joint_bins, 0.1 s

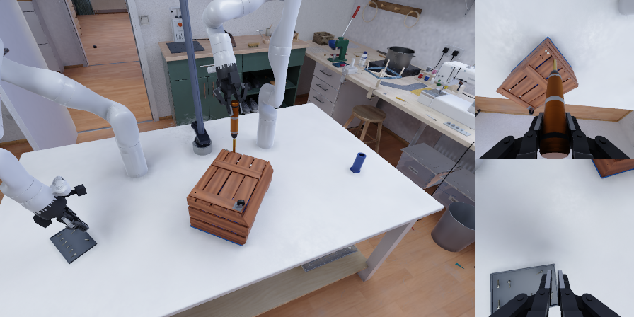R joints -71 43 -49 105 18 54 131, 394 -505 110, 0 32 -95, 91 40 14, 8. L joints 61 -3 -17 105 29 77 88, 262 73 367, 48 7 -88, -14 99 0, 31. Camera 1016 -216 807, -71 29 -64, 36 93 3

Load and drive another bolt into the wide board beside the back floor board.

131 124 135 130 141 122 127 27 128 128 128 128 128 128 128 3
